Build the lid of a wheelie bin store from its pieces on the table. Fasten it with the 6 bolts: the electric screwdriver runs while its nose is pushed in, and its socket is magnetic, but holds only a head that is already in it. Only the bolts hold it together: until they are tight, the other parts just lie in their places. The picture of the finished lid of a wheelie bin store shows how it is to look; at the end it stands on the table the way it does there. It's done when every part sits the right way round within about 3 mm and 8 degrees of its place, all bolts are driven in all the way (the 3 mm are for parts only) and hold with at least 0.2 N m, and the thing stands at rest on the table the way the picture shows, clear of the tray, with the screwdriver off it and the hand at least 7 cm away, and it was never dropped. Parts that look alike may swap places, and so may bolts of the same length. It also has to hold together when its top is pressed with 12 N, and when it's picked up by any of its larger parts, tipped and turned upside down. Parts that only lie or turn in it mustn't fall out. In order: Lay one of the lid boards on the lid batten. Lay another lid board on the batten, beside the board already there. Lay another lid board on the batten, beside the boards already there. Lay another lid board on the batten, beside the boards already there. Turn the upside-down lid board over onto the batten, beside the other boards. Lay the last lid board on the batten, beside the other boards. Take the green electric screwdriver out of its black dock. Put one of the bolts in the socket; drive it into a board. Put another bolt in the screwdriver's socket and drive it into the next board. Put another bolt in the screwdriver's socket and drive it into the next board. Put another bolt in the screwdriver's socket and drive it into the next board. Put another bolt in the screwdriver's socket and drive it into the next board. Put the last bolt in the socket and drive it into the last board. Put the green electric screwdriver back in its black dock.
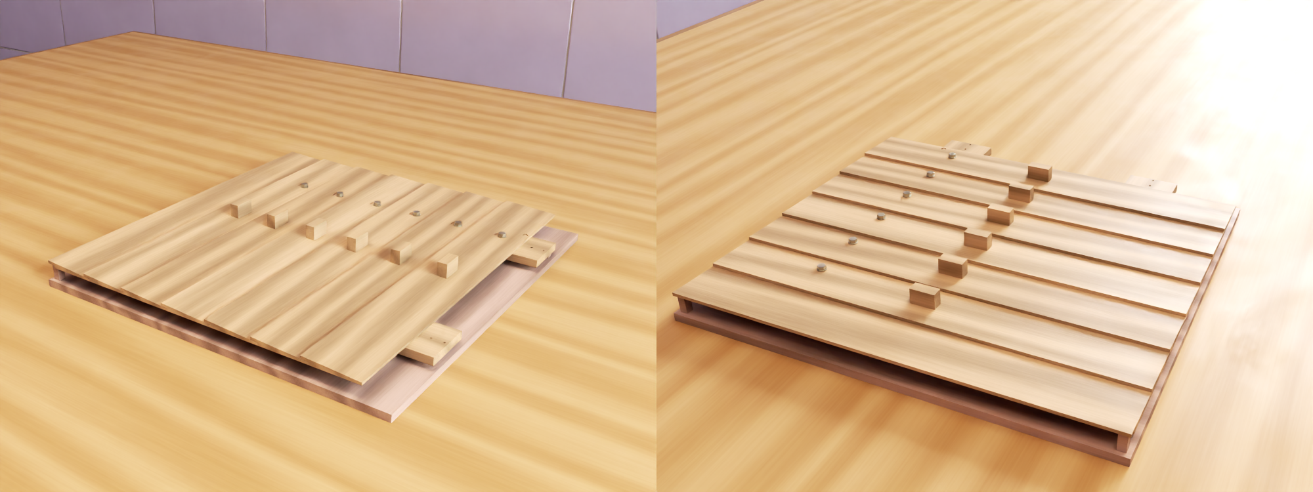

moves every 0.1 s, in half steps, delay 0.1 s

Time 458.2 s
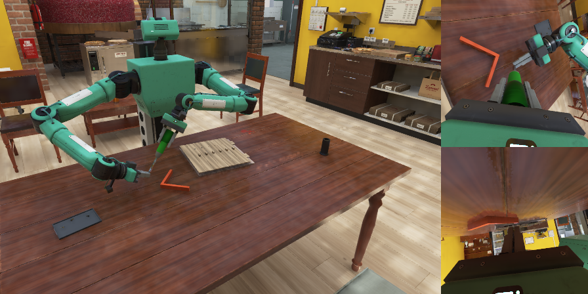C526 R419672530561550562429500571002e312612544 L435642545457579457412454503037e532617624

R501494503 L496500498
L496498498
R503494504496500503500 L496496500496504498500
R503494504492500507500 L496496500493510496500
R503492504484500517500 L497498501487520491500
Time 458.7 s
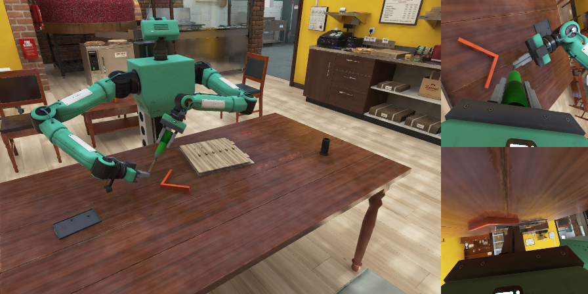C526 R419672530560553560429500571002e312611544 L434642545457579457411455507037e531617623

R501492503479500523500 L499498502482530484500
R501490503476500524500e504474493 L499498502474544477500
R499492502477500522500 L499500502468556470500
R501492503482498518500 L499500502460568463500e505468496
R501492503489498512500 L498502504456578459500
